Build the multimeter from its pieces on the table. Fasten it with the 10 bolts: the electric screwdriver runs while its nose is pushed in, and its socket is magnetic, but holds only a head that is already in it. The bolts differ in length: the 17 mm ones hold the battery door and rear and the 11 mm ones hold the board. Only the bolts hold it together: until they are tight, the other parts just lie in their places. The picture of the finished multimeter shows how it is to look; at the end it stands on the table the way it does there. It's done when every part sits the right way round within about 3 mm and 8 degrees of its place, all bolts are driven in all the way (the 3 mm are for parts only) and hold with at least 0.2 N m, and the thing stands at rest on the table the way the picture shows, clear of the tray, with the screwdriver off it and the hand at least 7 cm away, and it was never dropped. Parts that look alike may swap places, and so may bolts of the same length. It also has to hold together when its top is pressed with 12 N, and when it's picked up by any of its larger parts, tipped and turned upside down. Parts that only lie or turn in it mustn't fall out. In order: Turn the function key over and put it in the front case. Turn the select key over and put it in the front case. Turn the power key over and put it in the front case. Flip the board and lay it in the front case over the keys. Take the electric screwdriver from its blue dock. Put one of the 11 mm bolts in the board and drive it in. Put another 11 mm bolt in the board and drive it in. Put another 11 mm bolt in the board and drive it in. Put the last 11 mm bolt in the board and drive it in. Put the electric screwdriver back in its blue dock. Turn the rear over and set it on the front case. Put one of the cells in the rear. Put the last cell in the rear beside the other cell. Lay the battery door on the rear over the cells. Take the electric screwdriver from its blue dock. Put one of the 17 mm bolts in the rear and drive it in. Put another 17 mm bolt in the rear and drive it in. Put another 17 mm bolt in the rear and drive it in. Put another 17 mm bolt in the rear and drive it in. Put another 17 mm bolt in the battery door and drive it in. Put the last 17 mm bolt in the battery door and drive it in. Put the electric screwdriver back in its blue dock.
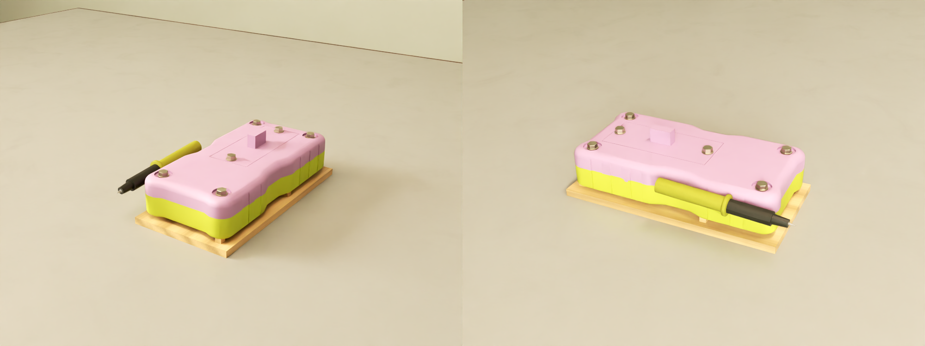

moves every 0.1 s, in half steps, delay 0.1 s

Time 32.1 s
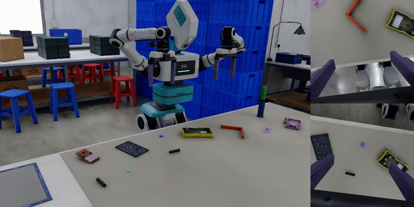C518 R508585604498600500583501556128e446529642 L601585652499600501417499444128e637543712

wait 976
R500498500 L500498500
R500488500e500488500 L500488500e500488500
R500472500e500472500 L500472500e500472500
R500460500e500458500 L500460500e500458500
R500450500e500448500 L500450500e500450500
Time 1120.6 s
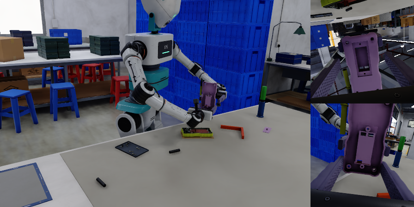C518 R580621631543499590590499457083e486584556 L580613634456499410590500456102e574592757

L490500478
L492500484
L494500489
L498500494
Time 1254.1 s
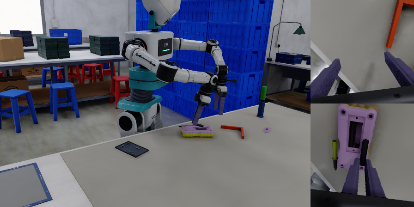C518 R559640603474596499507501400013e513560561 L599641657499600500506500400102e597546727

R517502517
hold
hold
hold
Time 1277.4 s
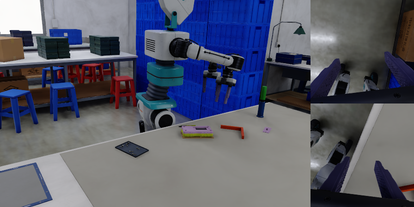C518 R616638696479595479571500430058e614559639 L609640758499600498572499430102e557546806

R498500484500504500500 L509500484500506500500 B500500431
R497500486500504500500 L507500485 B500500427
R498500488499504503500 L506500487499502498500 B500500424
R496500489 L501500487499504498500 B500500421
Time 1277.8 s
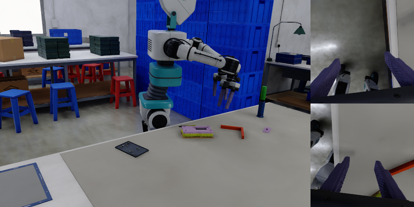C518 R612638670475595484552500415058e598559614 L621640731499600499552500415102e581547789

R497500491500502500500 L500500489 B500500420
R497500493 L501500491 B500500418
R498500494500502500500 L502500493500502500500 B500500417
R497500497500502500500 L500500496 B500500417
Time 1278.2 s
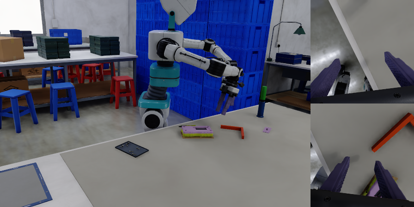C518 R601638642471595492528500404058e574559592 L626640699499600499528499404102e601547766

R497500499 L499500498 B500500417
B500500418
B500500419
R503500501 L501500504 B500500421
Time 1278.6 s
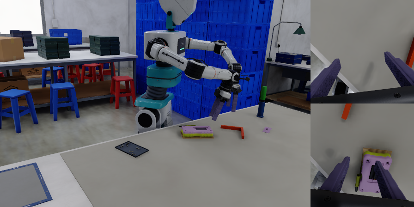C518 R584638619470595500502500400058e544559578 L622640668498600499501499400102e615547739

R503500503 L502500506500498500500 B500500423
R504500505500498500500 L503500507 B500500426
R507500506 L503498509500498500500 B500500429
R510500505500496500500 L506498511499496498500 B500500433
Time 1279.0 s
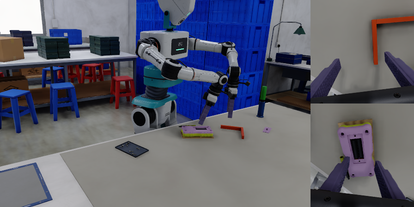C518 R564638603471595507479500402058e515559572 L612640642498600500479500402102e623547712

R511498507 L507500512 B500500438
R513498506498496501500 L509500514498498501500 B500500443
R515500507498496501500 L509500514500496500500 B500500448
R515500507500496500500 L510500515500494500500 B500500453
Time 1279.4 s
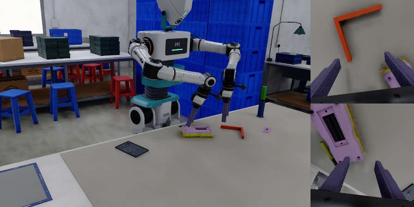C518 R547638595472595512462500407058e494559574 L602640625499600500462499407102e625547692

R515500505500496500500 L512500515 B500500458
R517500506500494500500 L514500516500496500500 B500500464
R517500506500494500500 L514500516500494500500 B500500471
R519500506500494500500 L515500518500494500500 B500500478
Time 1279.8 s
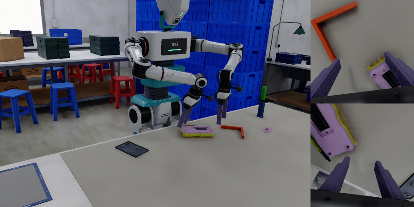C518 R537638591473595514454500411058e482559577 L594640616499600500453499412102e625547679

R521500505500494500500 L518500519500494500500 B500500484
R522500507500494500500 L516500520500494500500 B500500490
R522500507500494500500 L517500517500494500500 B502500496
R520500508 L514500516501496502500 B509500500
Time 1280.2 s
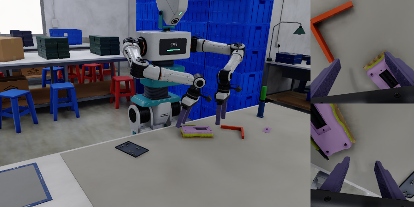C518 R536638591473595515453500412058e481560580 L593640615499600500453499412102e627546677

R514500503500496500500 L513500512501496502500 B518500501
R511508500 L508508505 B521500500
B513500500
hold
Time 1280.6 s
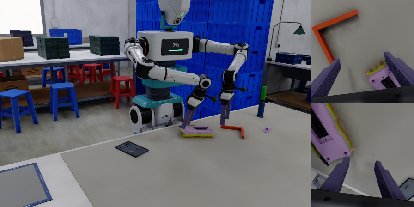C518 R543638587473595514456500410058e488560576 L600641612498600500456499410102e633546675

hold
hold
hold
L500500500
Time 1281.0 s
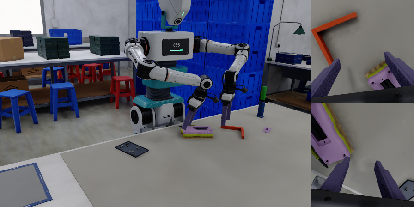C518 R543639586473595514456500410058e488560575 L600641612498600500456499410102e633546674

hold
hold
hold
hold
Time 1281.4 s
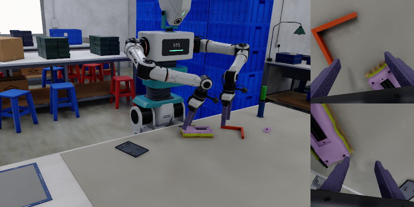C518 R543639586473595514456501410058e488560575 L600641612498600500456499410102e633546674

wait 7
L500500500500500500460
L515500505500490500460
L536502512500478500460
L563506519500464500500
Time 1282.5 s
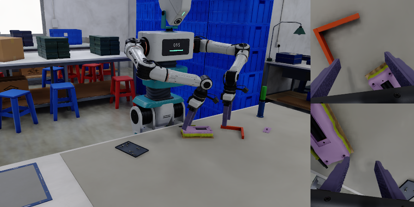C518 R543639586473595514456501410058e488560575 L602641613498600500460499408102e634546675

L583512527500452500460
L590516530500446500460
L590516530500446500464
L590514530500446500500
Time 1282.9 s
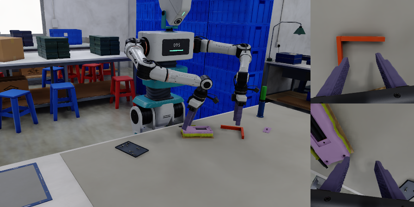C518 R544639586473595514456501410058e488560575 L620643618498600499496499400061e638547684

L590514530500446500500
L592512530500446500500
L592512530501446497500
L592514530501446497500e504502518
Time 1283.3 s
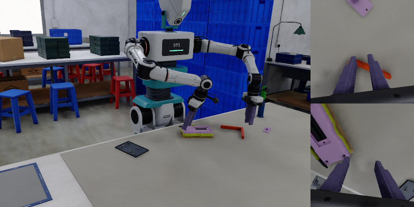C518 R543639586473595514456501410058e488560575 L641646624498600499537500407026e641549693

L593516532500446500500
L594514529500446500500
L591514528499446498500
L577512523499456498500
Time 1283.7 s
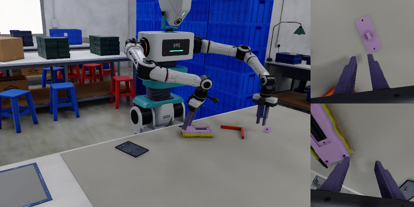C518 R543639586473595514456501410058e488560575 L662650630499600499572500430026e642551696

L556508518499468498500
L529506510499482498500
L511502502
hold
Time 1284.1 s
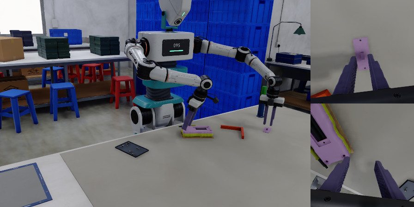C518 R543639586473595514456501410058e488560575 L672651633499600498585499447026e641554696

L500500500502500499500
hold
hold
hold
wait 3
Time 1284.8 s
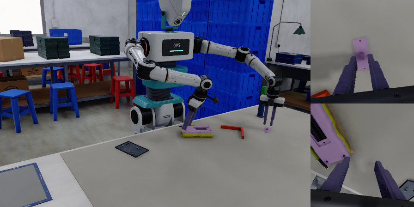C518 R543639586473595514456501410058e488560575 L672651633500600499585500447026e641554695

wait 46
L500506500
L500514500
L500520500500498500500
L500522500
L500520500
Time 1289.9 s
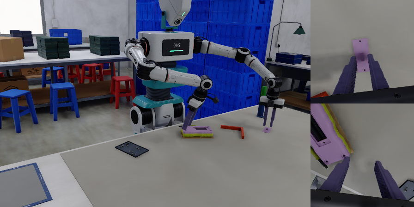C518 R543639586473595514456501410058e488560575 L672654633500600499585500447026e641555694

L500518500
L500514500
L500508500
L500504500
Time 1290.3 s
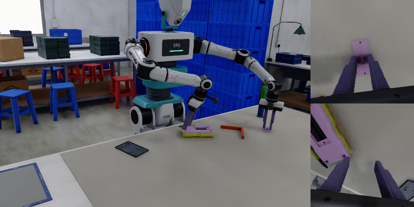C518 R543639586473595514456501410058e488560575 L672658633500600499585500448026e640557693

hold
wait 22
L500500500500500500496
hold
hold
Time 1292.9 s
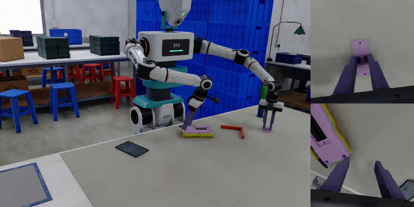C518 R543639586473595514456501410058e488560575 L672659633500600499585500448026e640558693

L500500500500500500496
hold
L500500500500500500496
hold
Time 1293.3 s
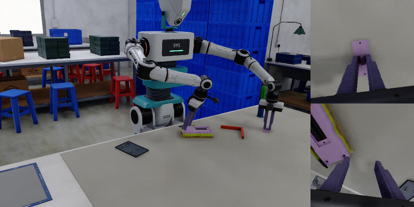C518 R543639586473595514456501410058e488560575 L672659633500600499585500448018e640558693

L500500500500500500496
hold
L500500500500500500497
hold
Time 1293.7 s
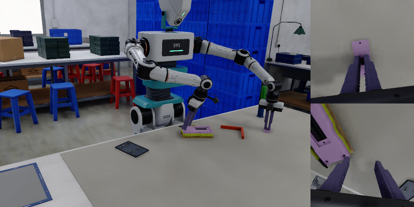C518 R543639586473595514456501410058e488560575 L672659633500600499585500448010e640558693

hold
hold
L500500500500500500497
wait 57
R495498498499500498500 L500496500
R479498489498500494500 L500484500
R458500479497500491500 L495472498
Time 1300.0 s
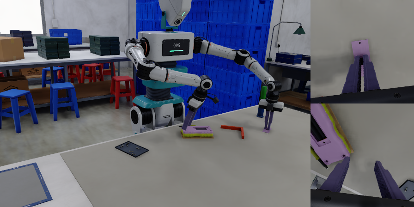C518 R543639586473595514456501410058e487560575 L672658633500600499585500448007e640557693

R439504469494500485500 L478460493499502498500
R428506463493500481500 L456456491499504498500
R423504460493500481500 L433456486499506496500
R424504462494500483500 L417462484499508496500e507464519
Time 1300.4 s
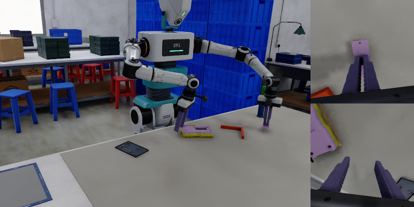C518 R531639580484598509456501410058e468559571 L667650632501600498584498446007e642552697

R424504462491500482500 L410466482499510496500
R431504464492500484500 L408472481499514498500
R445502472495500487500 L404484478501520497500
R464502479497500493500 L403496474501526497500
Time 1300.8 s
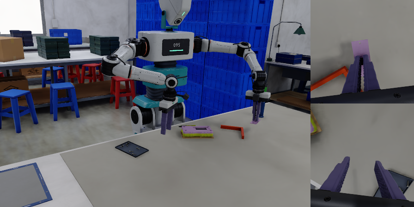C518 R514640571498600503456501410058e443556574 L648643628504600497580495440007e643546700

R483500489 L403502474500528500500
R497500497 L404502476500530500500
R500500500500500500500 L404500476500530500500e488496455
R500500500 L403500474500530500500
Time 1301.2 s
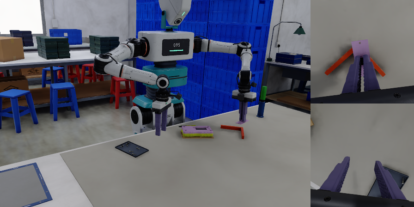C518 R509640569501600502456502410058e436555577 L626642623505600496565493424007e641546693

L403500474500530500500
L402500477500530500500
L402502477498530501500
L401500475498530501500
